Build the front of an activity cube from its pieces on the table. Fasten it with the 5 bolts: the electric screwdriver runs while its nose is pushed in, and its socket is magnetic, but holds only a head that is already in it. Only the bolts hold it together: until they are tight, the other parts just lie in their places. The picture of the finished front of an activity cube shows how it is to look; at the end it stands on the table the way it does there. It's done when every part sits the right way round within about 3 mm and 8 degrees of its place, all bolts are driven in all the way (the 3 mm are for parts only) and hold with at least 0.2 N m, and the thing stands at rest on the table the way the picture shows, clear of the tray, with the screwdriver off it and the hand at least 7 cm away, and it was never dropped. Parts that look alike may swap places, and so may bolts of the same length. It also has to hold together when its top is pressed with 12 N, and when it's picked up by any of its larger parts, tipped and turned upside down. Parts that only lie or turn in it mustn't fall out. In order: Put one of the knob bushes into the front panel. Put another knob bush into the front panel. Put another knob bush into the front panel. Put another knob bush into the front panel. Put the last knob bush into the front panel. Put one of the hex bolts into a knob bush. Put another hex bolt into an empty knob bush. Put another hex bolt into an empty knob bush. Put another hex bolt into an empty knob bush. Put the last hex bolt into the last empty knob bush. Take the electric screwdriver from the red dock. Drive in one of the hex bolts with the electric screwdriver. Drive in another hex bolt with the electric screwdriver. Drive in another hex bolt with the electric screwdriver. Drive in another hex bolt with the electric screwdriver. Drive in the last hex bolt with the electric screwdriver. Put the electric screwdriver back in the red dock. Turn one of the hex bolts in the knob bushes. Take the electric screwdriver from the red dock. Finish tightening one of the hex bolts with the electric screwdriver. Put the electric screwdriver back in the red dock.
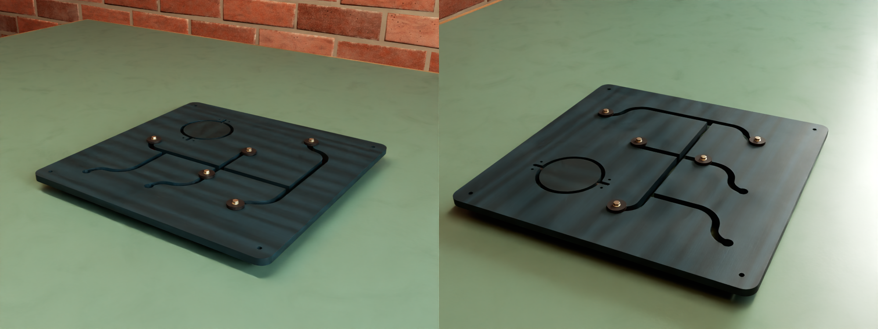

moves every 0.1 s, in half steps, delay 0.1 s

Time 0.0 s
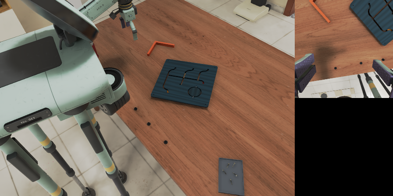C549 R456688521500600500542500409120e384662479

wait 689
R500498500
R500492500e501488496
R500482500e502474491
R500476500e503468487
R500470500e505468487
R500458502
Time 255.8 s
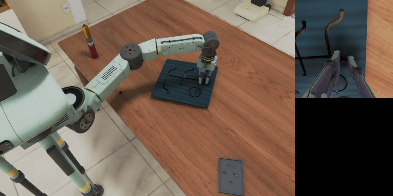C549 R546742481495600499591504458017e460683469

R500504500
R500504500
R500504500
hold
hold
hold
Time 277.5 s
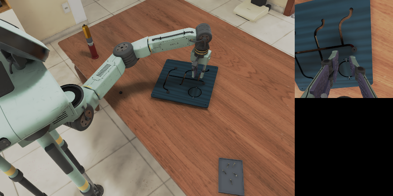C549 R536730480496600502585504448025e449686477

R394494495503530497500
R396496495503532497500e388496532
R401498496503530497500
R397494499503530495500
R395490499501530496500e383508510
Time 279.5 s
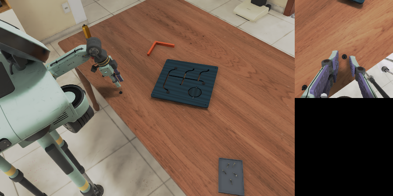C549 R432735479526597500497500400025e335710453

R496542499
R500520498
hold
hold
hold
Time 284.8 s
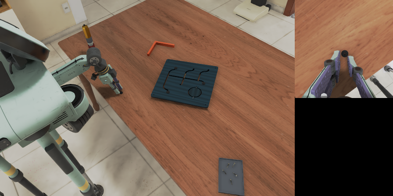C549 R430745478526597500496501400021e334716449

R498476498
R498474498
R500482500
hold
hold
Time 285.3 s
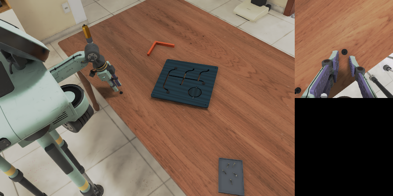C549 R429739478526597500496501400024e334712450

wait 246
R502502500500498500504
R508512498500496500500
R511518495498494500500
R509512496498496500496
hold
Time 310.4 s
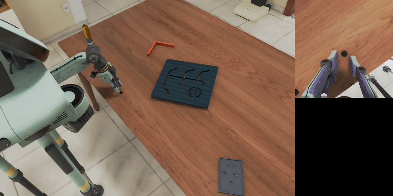C549 R431742478526597500499500400028e335714451

hold
hold
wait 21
R500500500500500500490
R498508500
R496518501
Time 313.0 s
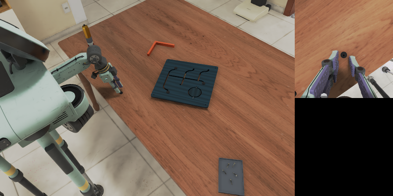C549 R431742478526597500499500400022e335714451

R496524501
R498522500
R500516500
R500506500500500500485
hold
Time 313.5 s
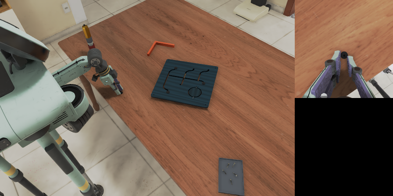C549 R430747478526597500500500400013e334717449

hold
hold
hold
R500502500
hold
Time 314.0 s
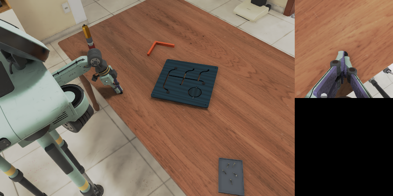C549 R430747478526597500500500400000e334717449

hold
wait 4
Re531570499
R500498500500500500518
R500492500e507508503
R496484501e487464507
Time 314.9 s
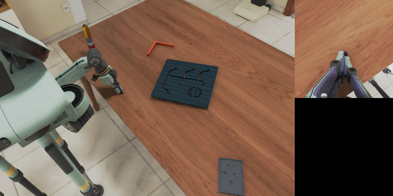C549 R430746478526597500499500400004e337724449

R496478501e487460507
R498476500
R500472500e492466508
R500478500e491462506
R500488500
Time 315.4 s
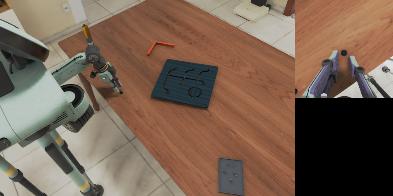C549 R430740478526597500500500400024e335714451

hold
R500500500
hold
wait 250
R500500500500500500504
R504506499500502500500
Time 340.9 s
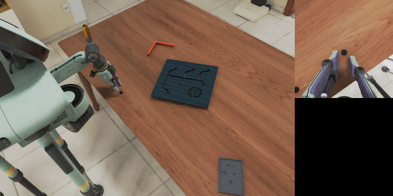C549 R430739478526597500500500400024e335714450

R508518498500506500500
R510518498500506500497
hold
hold
hold
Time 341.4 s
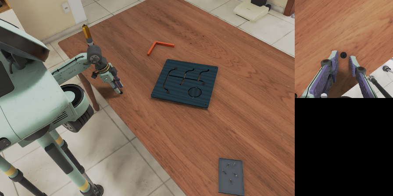C549 R431742478526597499496500400025e336716451

hold
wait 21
R500502500500500500490
R497510503
R495520503
R497522503
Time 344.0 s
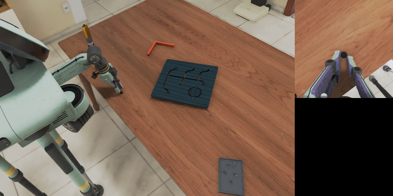C549 R431744478526597499496500400015e335716451

R498520500
R498512500
R500504498502500500485
hold
R500500500500500500500
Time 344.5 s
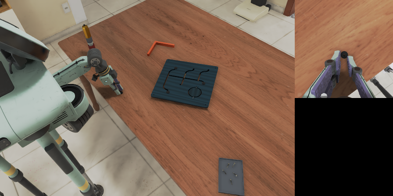C549 R430747478526597500496500400014e335719448

hold
hold
hold
hold
R500500500
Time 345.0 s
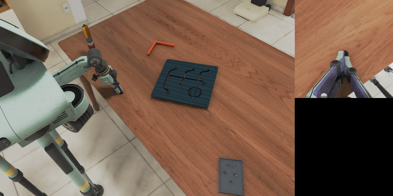C549 R430747478526597499496500400000e335719448

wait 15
R500498500500500500524
R498492500
R498486498
R498480500
R498476500
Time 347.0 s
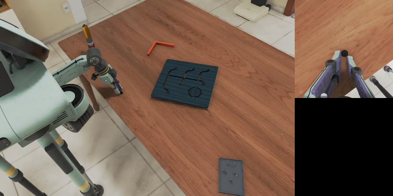C549 R430745478526597499496500400018e335718449

R498472502
R498472500
R500484500
hold
R500500500
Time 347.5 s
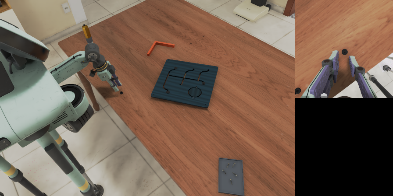C549 R430739478526597499496500400024e335715451

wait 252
R502502500500498500504
R507512496500492500500
R511520493500486500500
R509514496500488500497
hold
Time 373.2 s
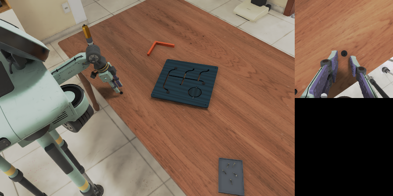C549 R431742477526597501503500400028e335716451

hold
hold
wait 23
R500504500500500500490
R498514500
R496522499
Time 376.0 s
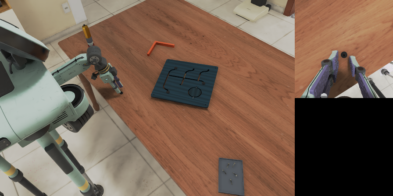C549 R431742477526597501504500400025e336716451

R496524499
R498520500
hold
R500502500500500500485
hold
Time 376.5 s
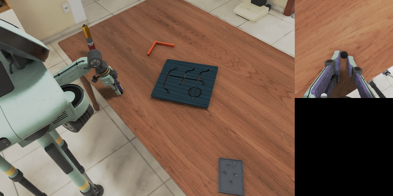C549 R431747477526597501504500400015e335719448

hold
hold
hold
hold
hold
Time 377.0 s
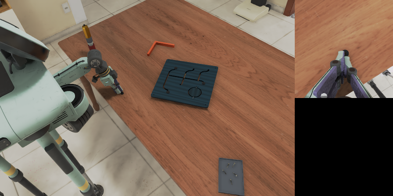C549 R431747477526597501504500400000e335720448

hold
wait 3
Re531564501
R500500500500500500524
R500496500e509512502
R498486498e491470506
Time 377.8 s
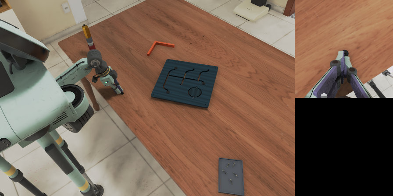C549 R431747477526596501504500400000e339728448

R498480498e489464507
R498476502e490462509
R498472502e488450511
R500470500e486442509
R502480500
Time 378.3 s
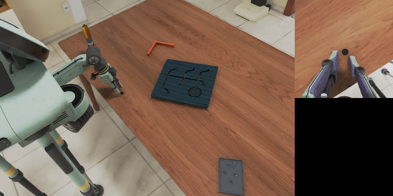C549 R430742477526597501504500400024e336718450

hold
hold
hold
hold
hold
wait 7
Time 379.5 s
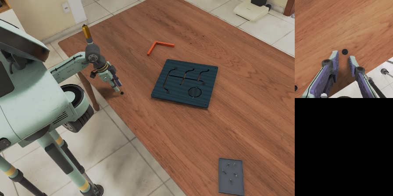C549 R430739477526597501504500400024e335713451

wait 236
R500500500500498500504
R500502498500492500500
R502504498500482500500
R503506495500474500496e497494497
R503506497500470500500
R503506497500470500500
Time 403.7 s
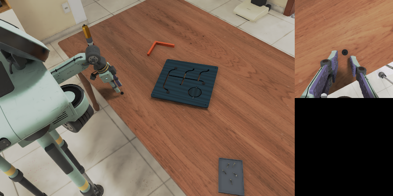C549 R431740477526597504516500401028e334713450

R505506497498470500500
R507506496498470500500
R505504497500470500500
R505504497500472500500
R503504497500476500500
